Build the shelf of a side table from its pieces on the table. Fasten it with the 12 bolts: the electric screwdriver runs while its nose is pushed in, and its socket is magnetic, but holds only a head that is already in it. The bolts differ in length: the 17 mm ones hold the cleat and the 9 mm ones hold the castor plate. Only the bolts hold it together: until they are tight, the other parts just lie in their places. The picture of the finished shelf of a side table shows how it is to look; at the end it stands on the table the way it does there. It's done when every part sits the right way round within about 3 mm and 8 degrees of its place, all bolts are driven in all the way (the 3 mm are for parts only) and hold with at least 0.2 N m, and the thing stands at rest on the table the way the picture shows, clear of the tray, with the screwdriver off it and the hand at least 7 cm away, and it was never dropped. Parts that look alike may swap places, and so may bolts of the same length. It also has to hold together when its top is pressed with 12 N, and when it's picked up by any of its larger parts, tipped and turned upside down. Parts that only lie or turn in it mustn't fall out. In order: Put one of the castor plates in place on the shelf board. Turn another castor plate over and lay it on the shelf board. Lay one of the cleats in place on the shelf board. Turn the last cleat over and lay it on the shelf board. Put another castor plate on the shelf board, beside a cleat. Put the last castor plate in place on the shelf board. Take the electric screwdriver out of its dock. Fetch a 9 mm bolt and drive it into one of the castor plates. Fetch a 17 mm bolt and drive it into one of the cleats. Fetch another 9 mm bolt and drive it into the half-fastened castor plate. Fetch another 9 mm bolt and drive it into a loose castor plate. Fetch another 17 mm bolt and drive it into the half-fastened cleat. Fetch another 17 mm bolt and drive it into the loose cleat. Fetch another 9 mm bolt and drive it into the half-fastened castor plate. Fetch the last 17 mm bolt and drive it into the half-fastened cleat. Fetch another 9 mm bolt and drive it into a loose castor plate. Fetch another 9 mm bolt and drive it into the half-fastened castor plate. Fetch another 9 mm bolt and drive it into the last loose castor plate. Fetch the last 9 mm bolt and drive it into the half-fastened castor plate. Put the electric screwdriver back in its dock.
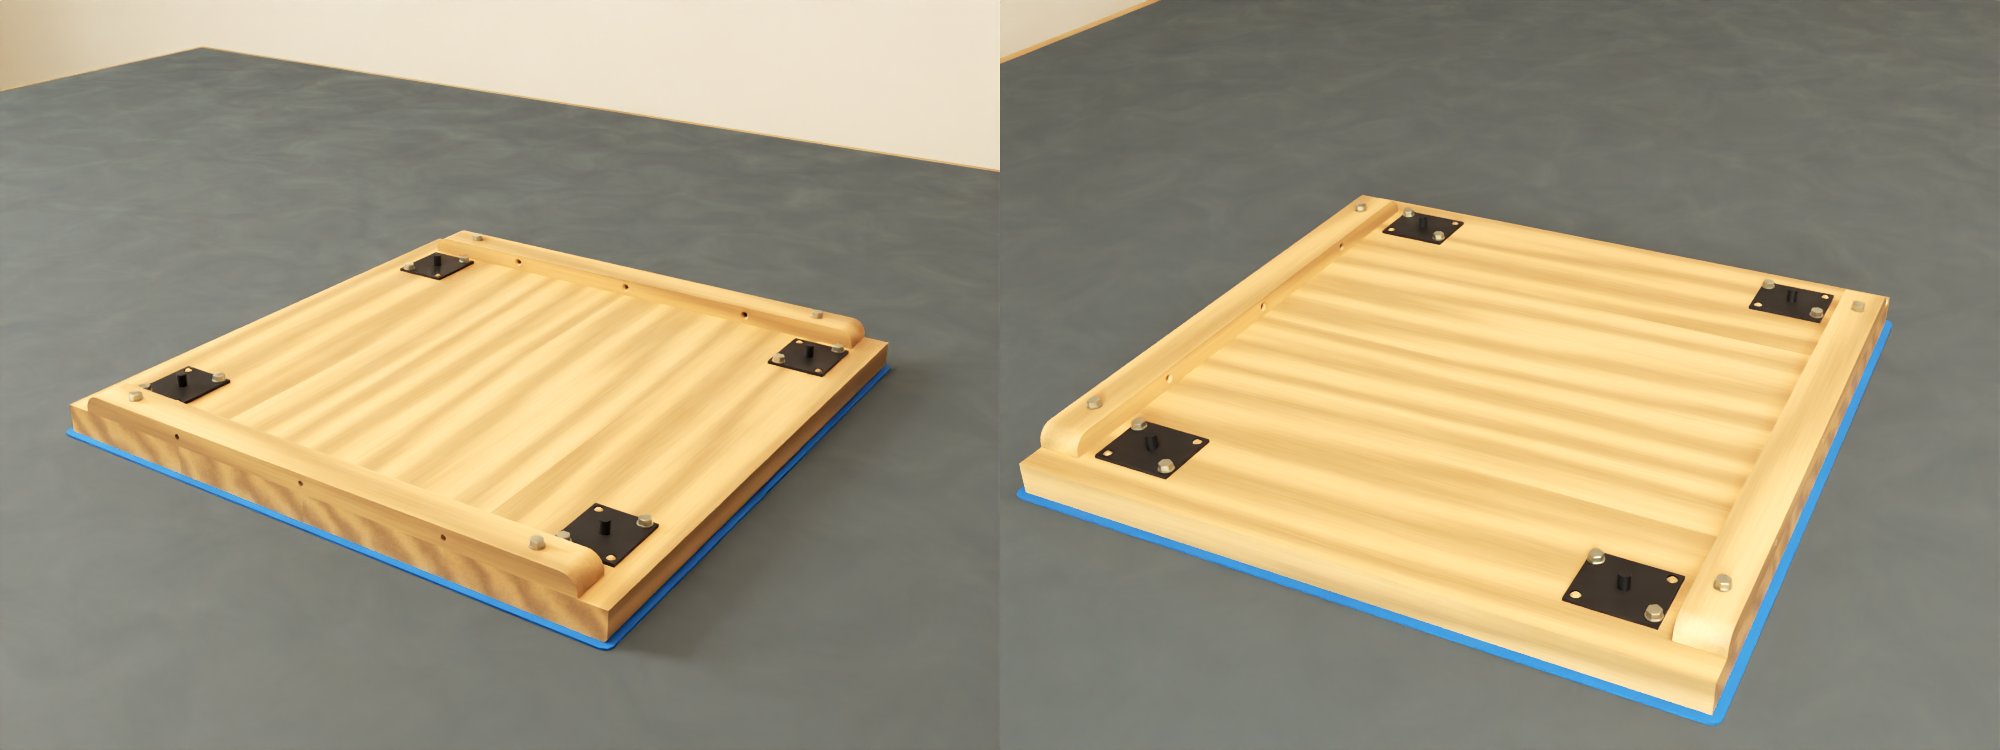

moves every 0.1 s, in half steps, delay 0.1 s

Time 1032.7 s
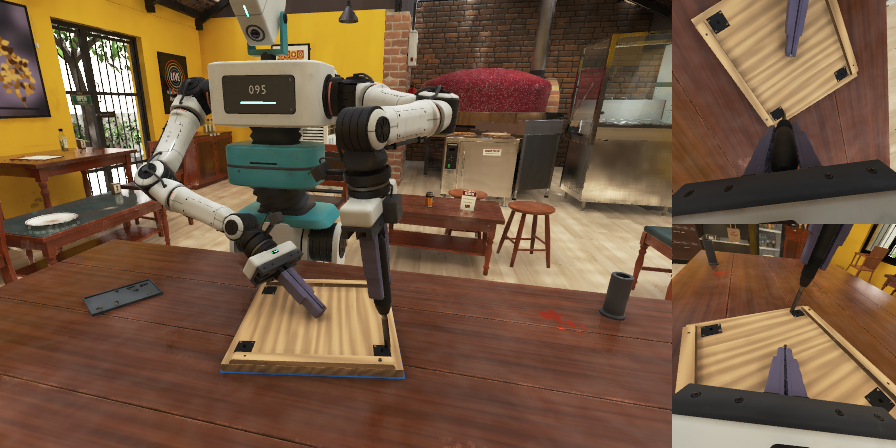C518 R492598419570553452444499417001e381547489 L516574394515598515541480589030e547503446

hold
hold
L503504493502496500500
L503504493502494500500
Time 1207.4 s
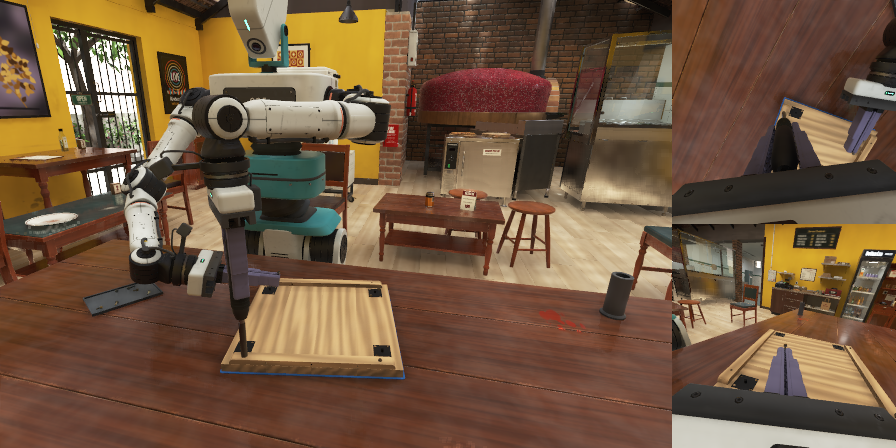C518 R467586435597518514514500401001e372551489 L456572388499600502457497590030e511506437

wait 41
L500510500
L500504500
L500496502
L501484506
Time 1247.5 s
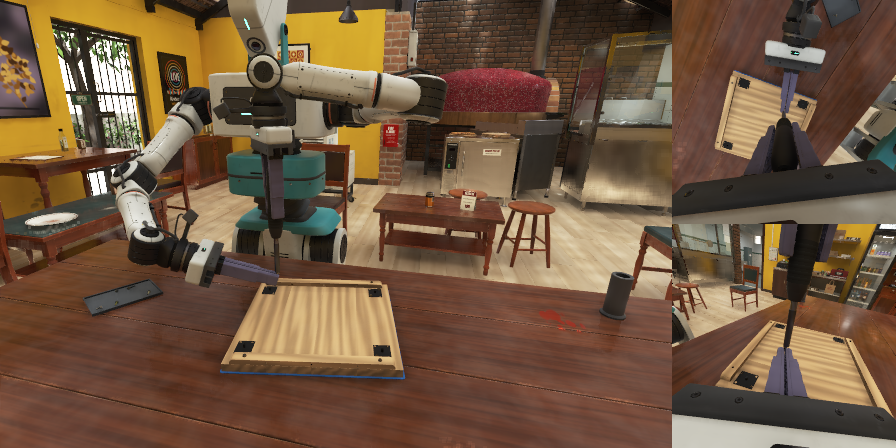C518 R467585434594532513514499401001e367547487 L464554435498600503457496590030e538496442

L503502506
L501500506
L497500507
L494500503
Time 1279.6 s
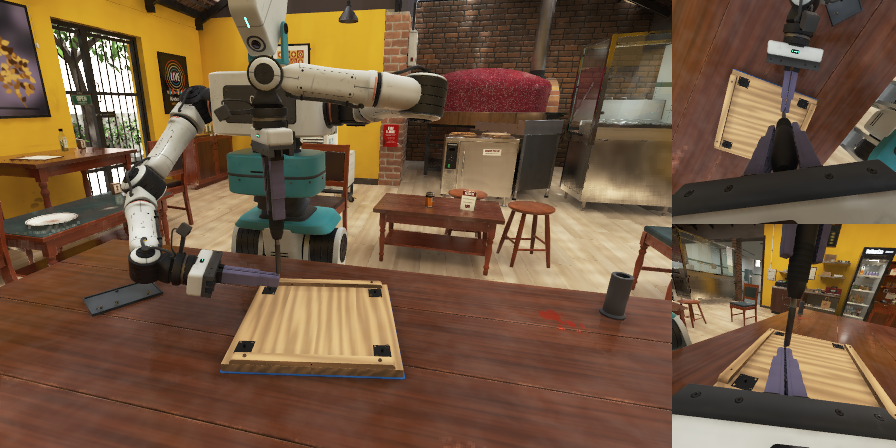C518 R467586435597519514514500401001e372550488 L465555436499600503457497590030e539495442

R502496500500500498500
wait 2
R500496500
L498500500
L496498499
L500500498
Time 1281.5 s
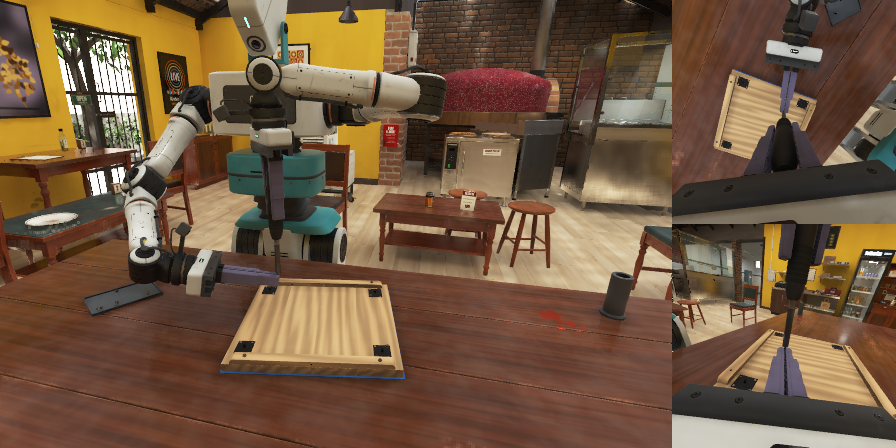C518 R467586434597518514514500401001e372550488 L464555436499600504457496590030e538495442

L502496502
hold
L498498500
hold
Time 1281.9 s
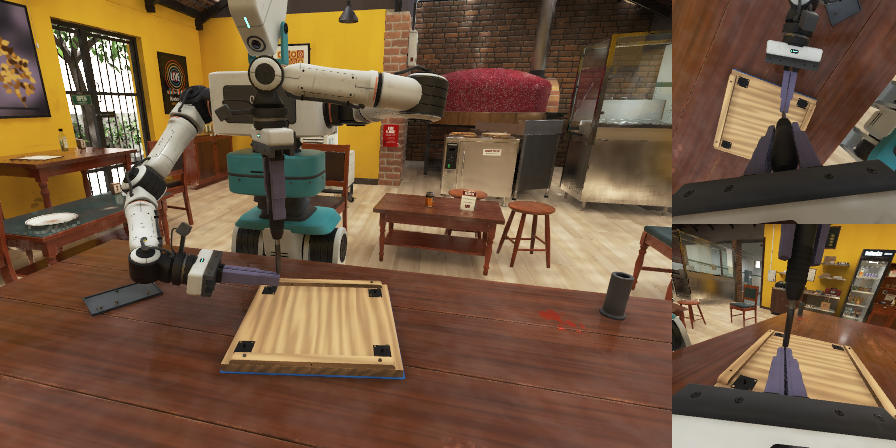C518 R467586435597518514514500401001e372550488 L465555436498600503457496590030e539496442

L498498500
hold
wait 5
R500502500500500500514
R500502500500500500507
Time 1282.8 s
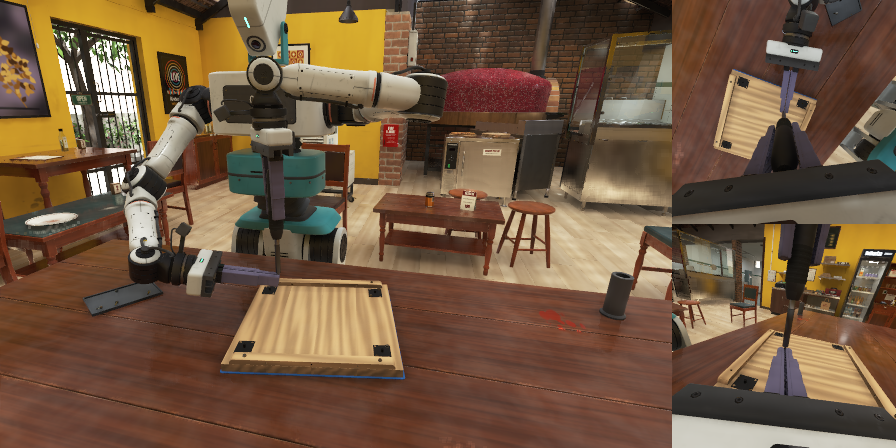C518 R467586435597518514514500401001e372550488 L464555436499600503457497590030e538495442

hold
hold
hold
hold
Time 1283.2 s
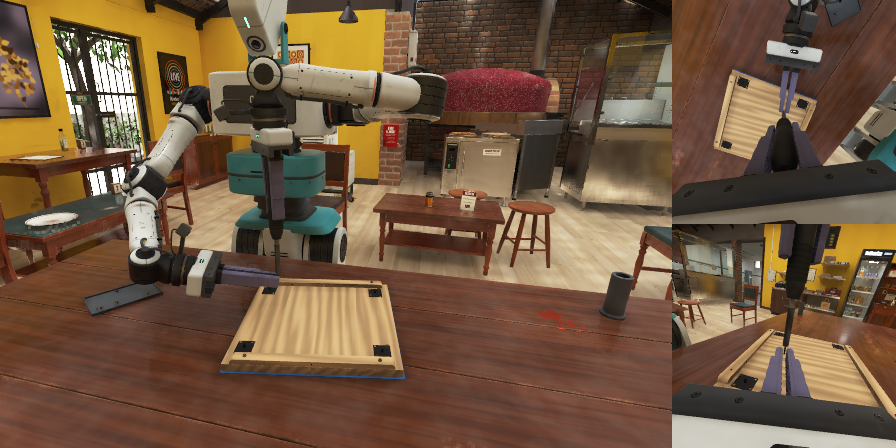C518 R467586435597518514514500401007e372550488 L464555436498600503457497590030e539495442

R498498500 L502496502
R490498500 L503494504
R477500498494500503500 L503494516
R463500499487498506500 L502496532e507492503
R446504504476498514503 L499500553
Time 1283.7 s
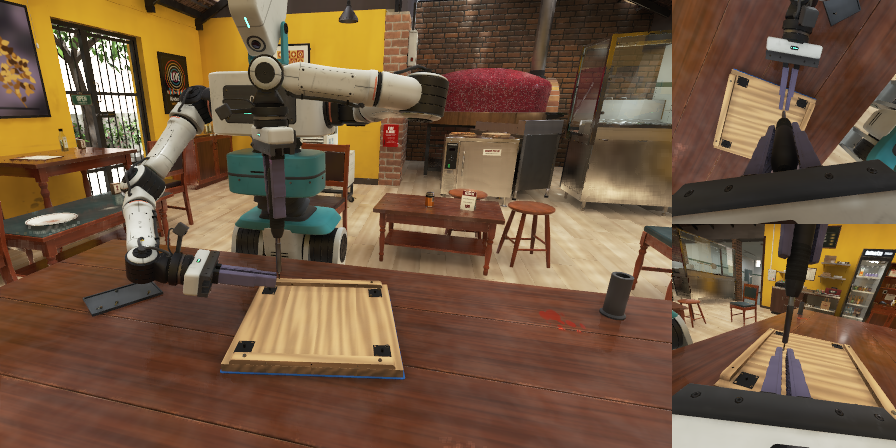C518 R464586434597519514514498401007e370550489 L465554437498600503457497590030e539495442

R432508508465496522500 L495508572
R424508510454492529500 L491516577
R423510512447488534500 L489524573
R424510516444484537500 L489528561
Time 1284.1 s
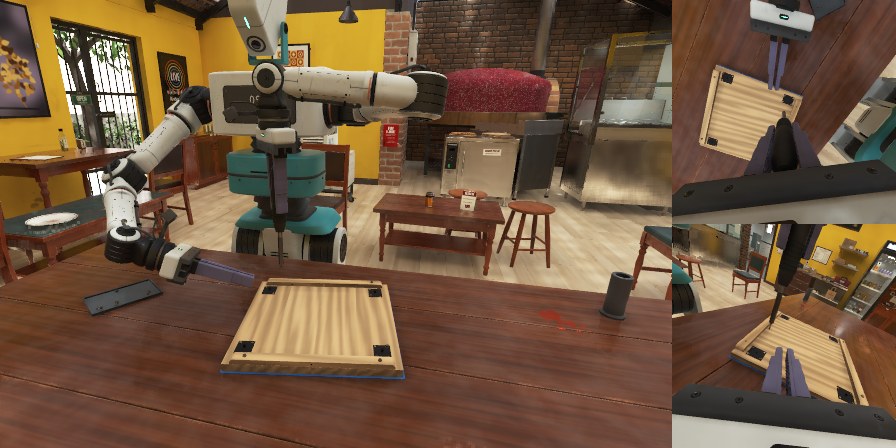C518 R451588437592538509520476405010e355545493 L464556452498600502457497590030e539495442

R424508518444480539500 L491526542
R422506518447476542500 L494520523
R418506519451474543500 L497514509
R416506517455470545500 L500508502
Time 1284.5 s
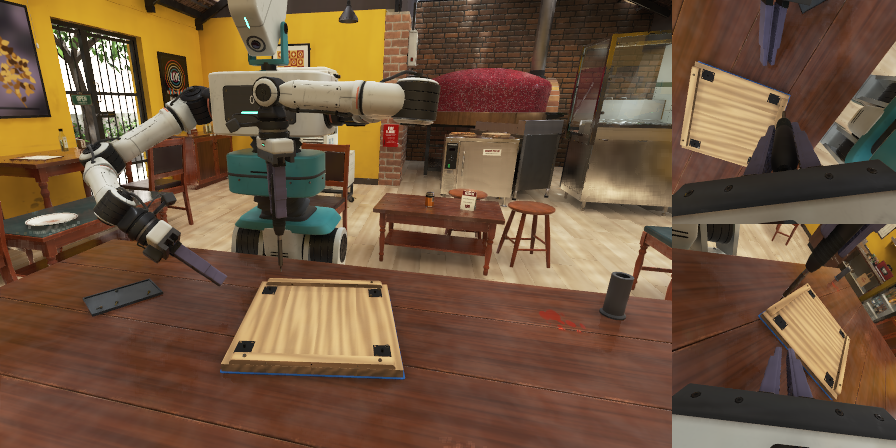C518 R434592442576565499544448427010e339535500 L462562462498600503457497590030e535498441

R415504513458468546500
R415504511462464548500
R415508513466462549500e475456511
R415508513470460550500 Le502494502
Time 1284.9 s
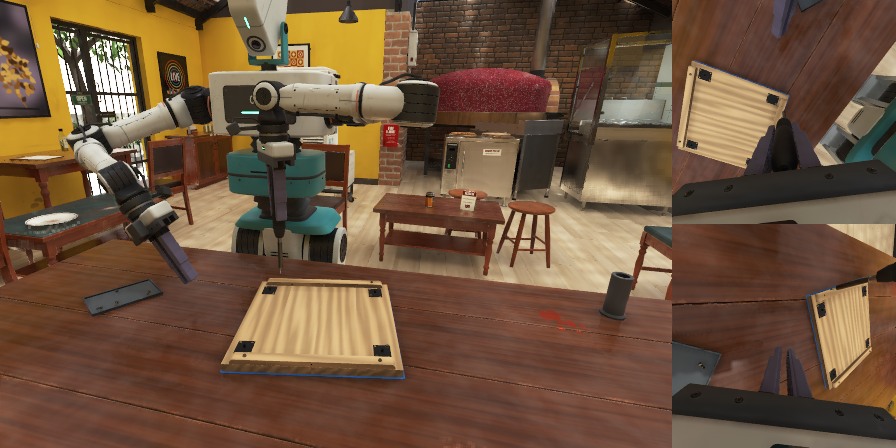C518 R414594445550586488577450461010e330525506 L462563462498600503457496590030e535498441

R413504516475460553500e486466511
R419504515479462551500 L500498500
R429506511483466544500
R445518512490474534500
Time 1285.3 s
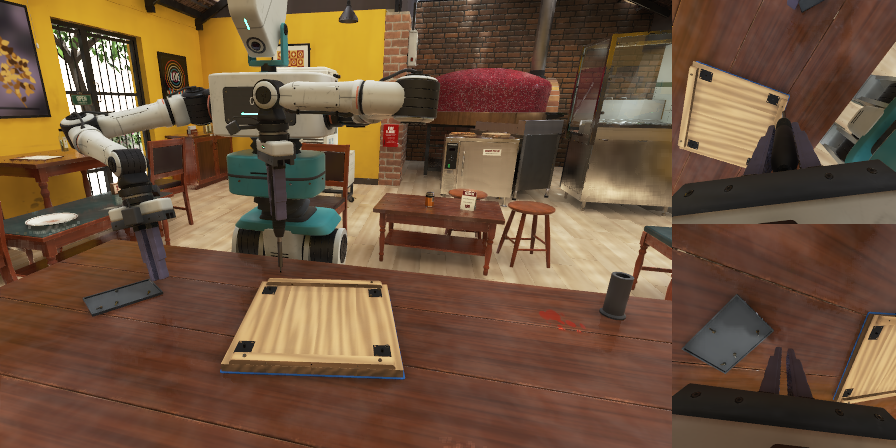C518 R394596448519596479598480496010e326517508 L462563462498600503457497590030e535496441

R465520506494482525500
R480522504497490515500
R494518501
R498512500
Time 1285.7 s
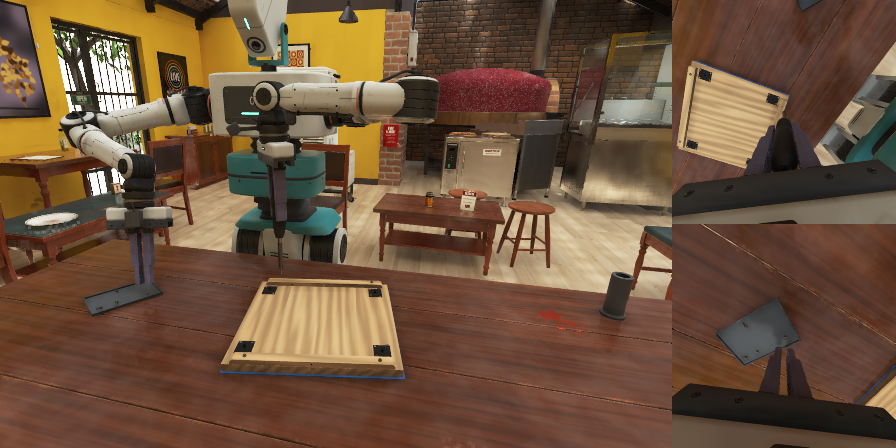C518 R384601450503597475599500512010e326517509 L462564462498600503457496590030e535497441

R500506500500500500500
hold
hold
hold
hold
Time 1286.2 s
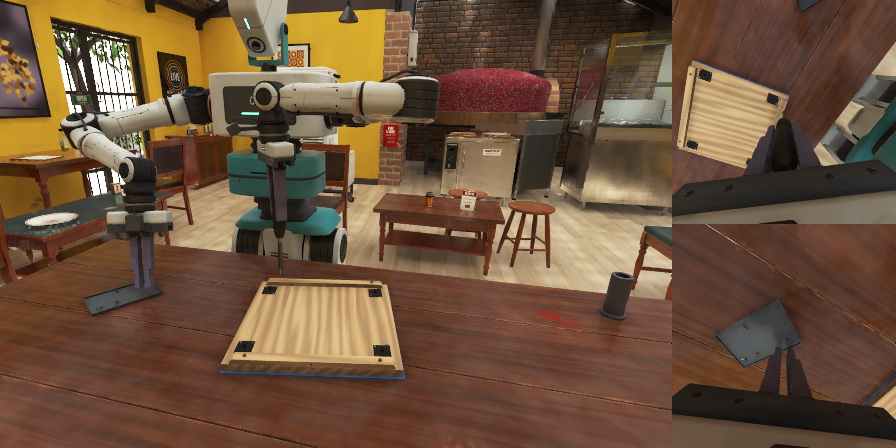C518 R384602450503597475599500512010e326517509 L462563462498600503457496590030e535497441

hold
hold
hold
hold
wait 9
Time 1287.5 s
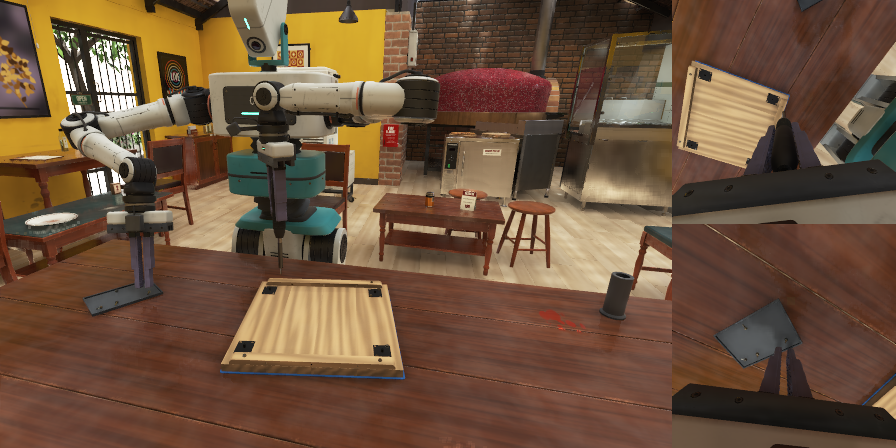C518 R384602450503597475599500512010e326517509 L462563462498600503457496590030e535497441

hold
hold
hold
hold
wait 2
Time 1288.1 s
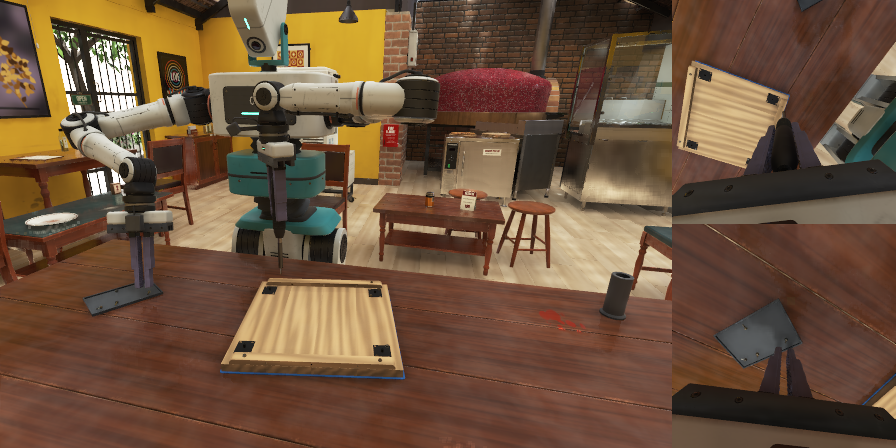C518 R384602450503597475599500512010e326517509 L462563462498600503457496590030e535497441

R500504502 L498500498
R501508504 L495502495
R499512506500502500500 L490504492
R499516508 L488506490
R499516506 L490508492
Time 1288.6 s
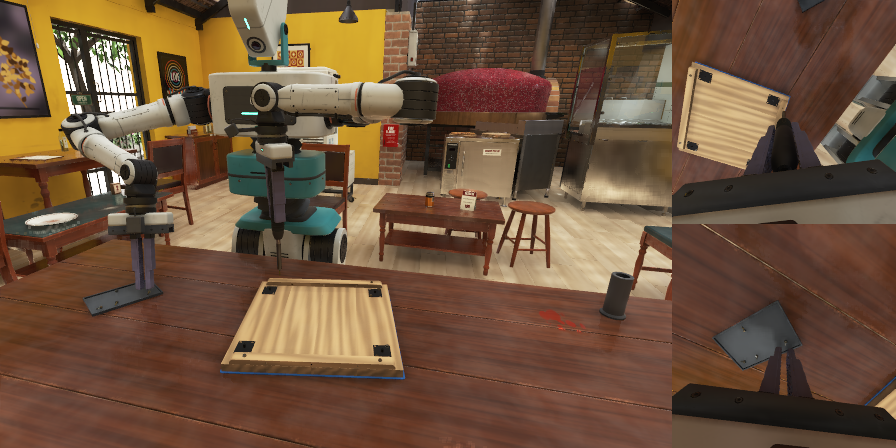C518 R384604451503597475599500511010e326518509 L461564461498600503457496590030e534497440

R500514502 L495508495
R500510502 L500506498
R500506502 L500502500
R500504500 L500502500
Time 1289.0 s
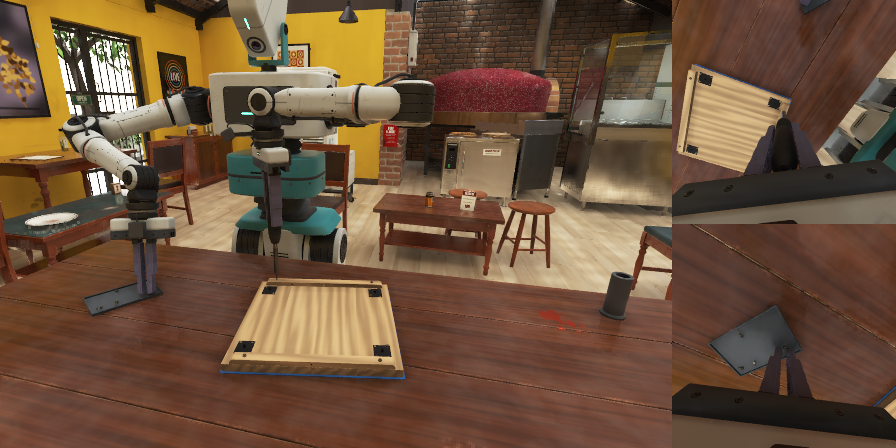C518 R384607451503597475599500511010e326520510 L460566459498600503457496590030e533498440

R500502500500500500497 L500502500
L500502500
L500502500
hold
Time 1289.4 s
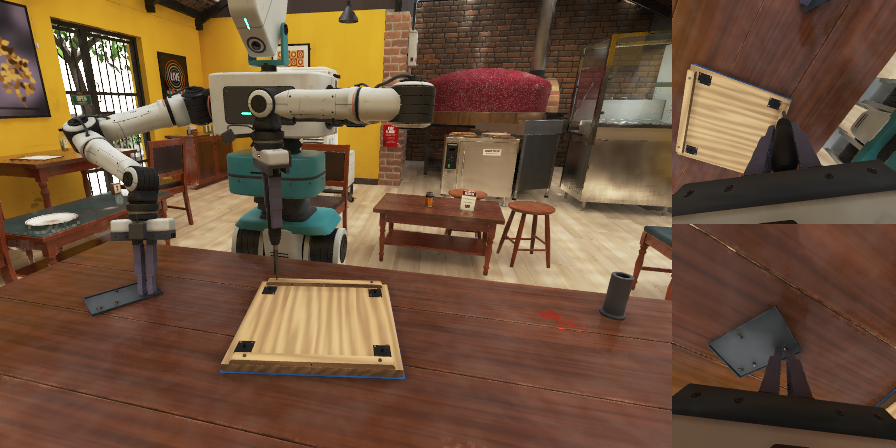C518 R384608452503597475599500511010e327520510 L460567459498600503457496590030e533499440

hold
hold
hold
R500500498500500500497
hold
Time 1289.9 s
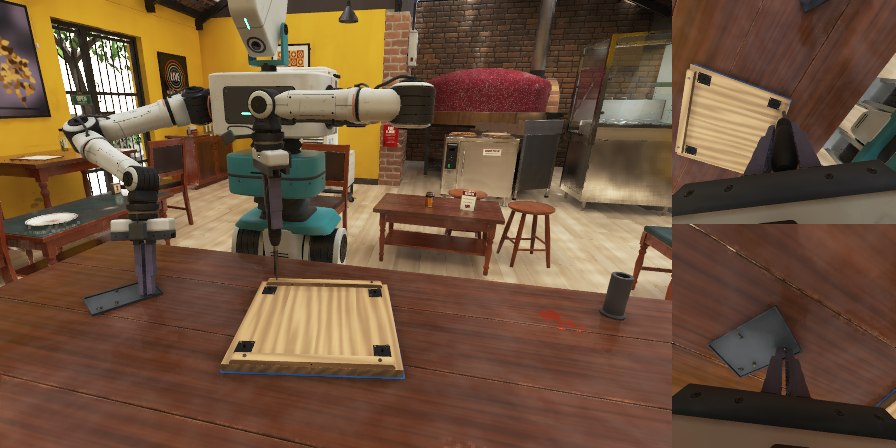C518 R384608452503597475599500511006e327520510 L460567459498600503457496590030e533499440

hold
hold
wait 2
R500500502 L500500500
L500506500
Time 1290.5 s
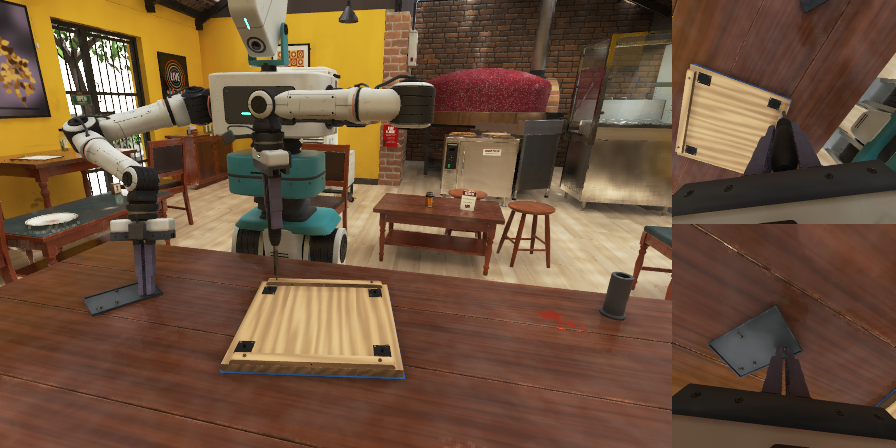C518 R384608451503597475599500511006e327520510 L460567459498600503457496590030e533499440

R496500503 L500508500
R491498506 L500506500
R488498510 L500504500
R488500510
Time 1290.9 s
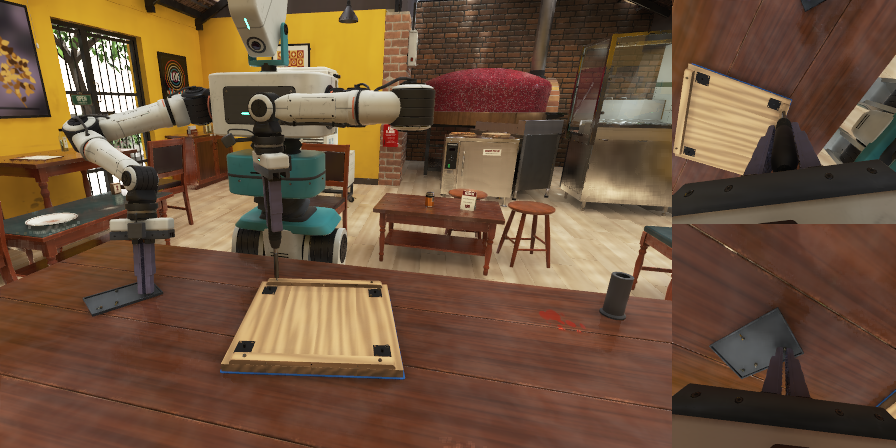C518 R383607452503597475599500511006e326520511 L460569459498600503457496590030e533500440

R491502508500500500504
L500500498
L502500498
hold
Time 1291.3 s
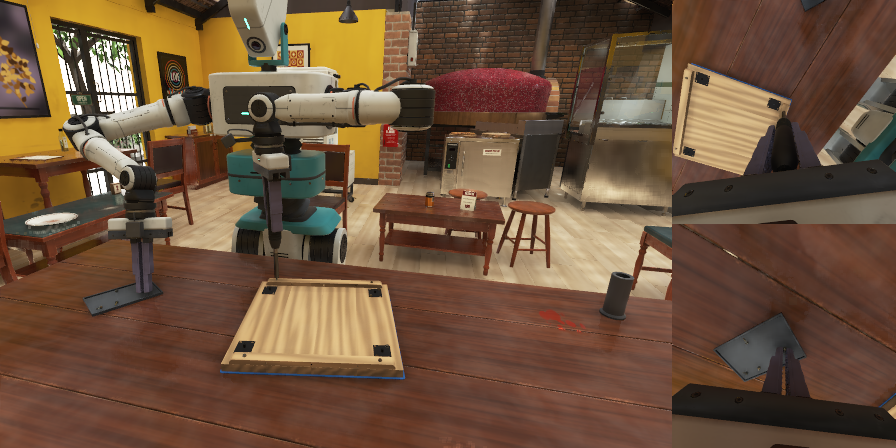C518 R381608454503597475599500511010e325519513 L460569459498600504457496590030e533500440

L502500500
L502502502
L501500504
L498500502
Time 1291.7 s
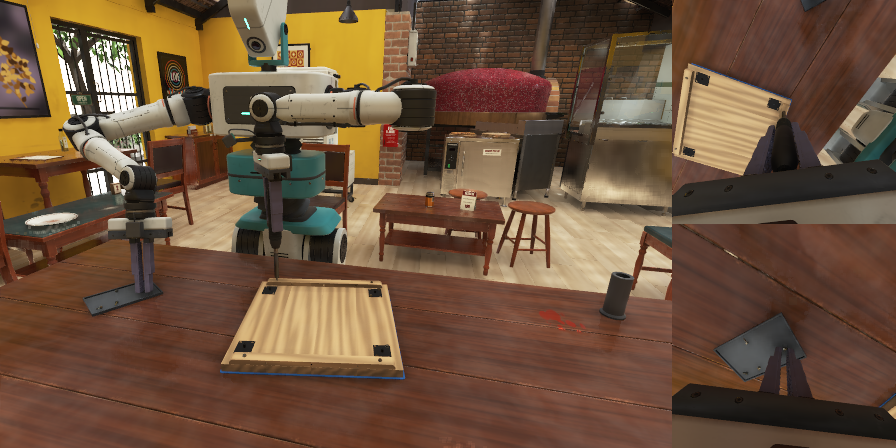C518 R381608454503597475599500511010e325519513 L460569459498600503457496590030e534500440

R500494500 L496500501
R500486498502500500500 L496500499
R499482496508500501503 L497500496
R501484494517500503500 L501500496
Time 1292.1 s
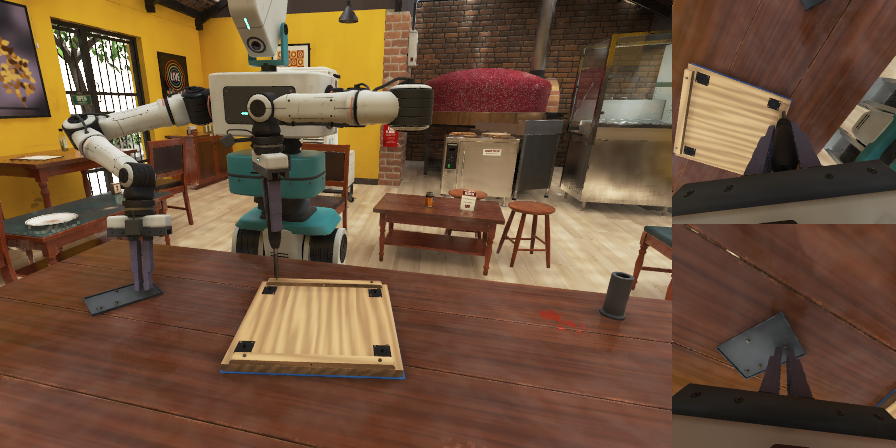C518 R381605453503597477599500511010e325518513 L459569459499600503457497590030e532500440

R501486492521500504500 L502502498
R501490492521500502495 L502506500
R501494494514500499500 L502510502
R502498498 L502512502
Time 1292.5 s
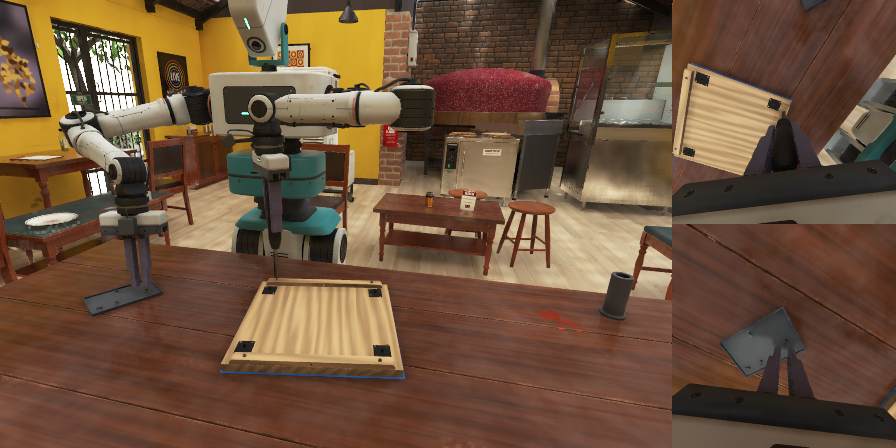C518 R381602452501600491599500511011e328516505 L460570459498600504457496590030e533500440

L502514500
hold
L502512500
hold
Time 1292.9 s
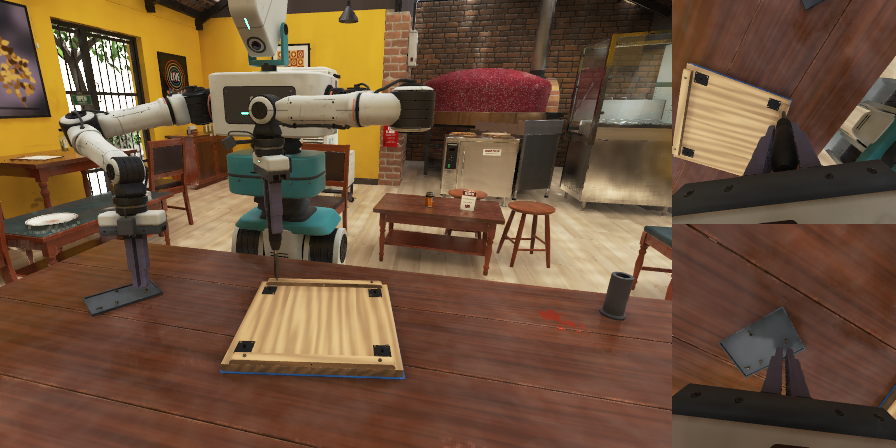C518 R381602452501600492599500511006e329516504 L460570459498600503457496590030e533501440

hold
L502512500
hold
hold
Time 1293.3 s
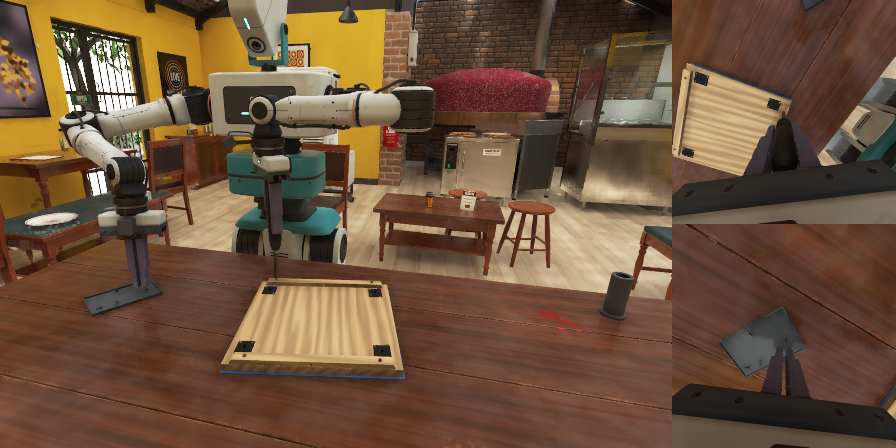C518 R381602452501600492599500511006e329516504 L460570459498600503457496590030e533501440

hold
hold
L500512500
hold
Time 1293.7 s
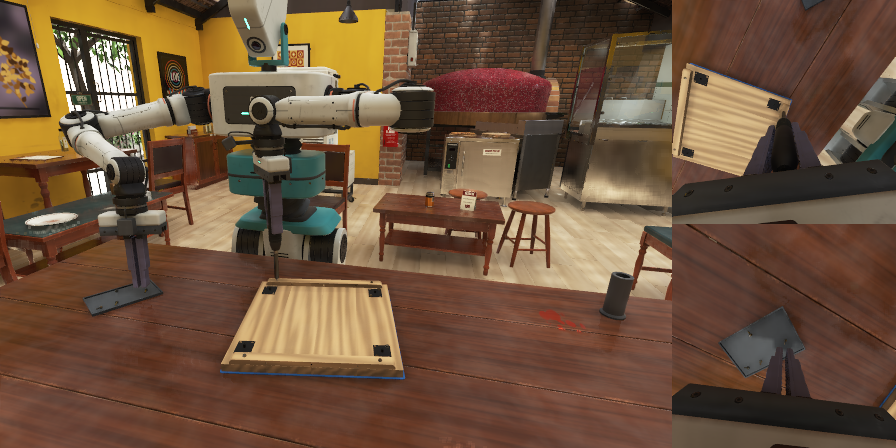C518 R381602452501600492599500511006e329516504 L460571459498600503457496590030e533501440

hold
L502512500
hold
L500512500
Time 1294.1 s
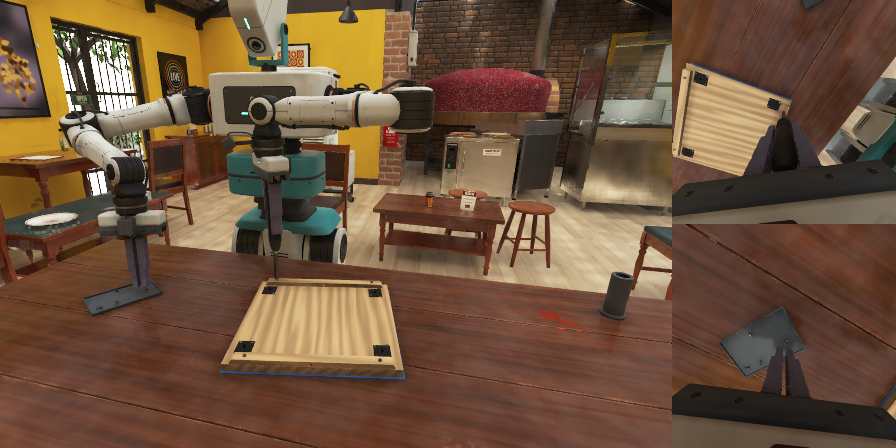C518 R381602452501600492599500511006e329516504 L460571459498600503457496590030e533501440

hold
L502510500
hold
hold
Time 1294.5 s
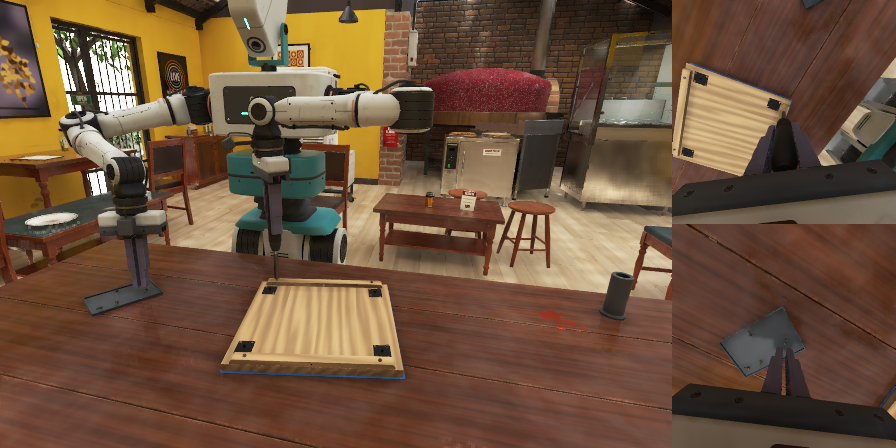C518 R381602452501600492599500511006e329516504 L460571459498600503457496590030e533501440

hold
hold
hold
hold
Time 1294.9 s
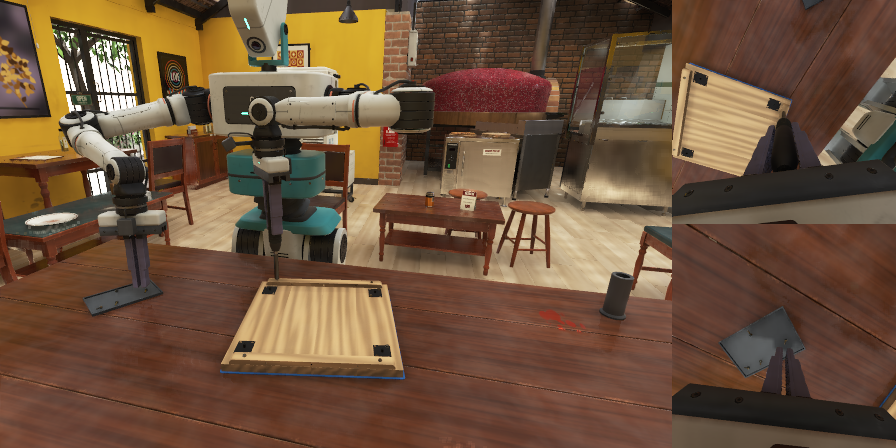C518 R381602452501600492599500511006e329516504 L460571459498600503457496590030e533501440

hold
hold
hold
hold
